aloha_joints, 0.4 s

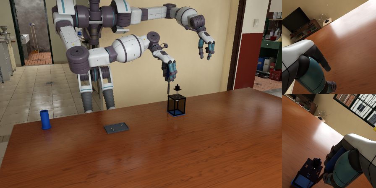R joints 82 0 -82 102 17 -98 82, 597 301 209, 15 5 -99, 98 10 15, 17, tips 20 37 152, 33 76 154, 9 74 154. L joints 90 111 -81 118 76 -44 27, 476 648 295, 0 0 -100, -98 -18 0, 19, tips 21 -31 153, 23 -85 155, 8 -54 93. Torso joints 502. Base. Camera 1620 -302 522, -87 36 -33, 39 92 0
[1.573, 1.934, -1.406, 2.066, 1.319, -0.769, 0.466, 0.16, 0.021, -0.031, 0.153, 0.023, -0.085, 0.155, 0.008, -0.054, 0.093, 1.424, 0.000, -1.426, 1.783, 0.293, -1.719, 1.440, 0.14, 0.020, 0.037, 0.152, 0.033, 0.076, 0.154, 0.009, 0.074, 0.154, 0.502, 0.000, 0.000, 0.000]

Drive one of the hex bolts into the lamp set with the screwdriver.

[1.574, 1.933, -1.406, 2.065, 1.320, -0.769, 0.465, 0.15, 0.022, -0.030, 0.153, 0.023, -0.085, 0.155, 0.008, -0.055, 0.092, 1.423, 0.003, -1.424, 1.779, 0.293, -1.710, 1.437, 0.02, 0.025, 0.059, 0.146, 0.031, 0.060, 0.148, 0.009, 0.068, 0.152, 0.502, 0.000, 0.000, 0.000]
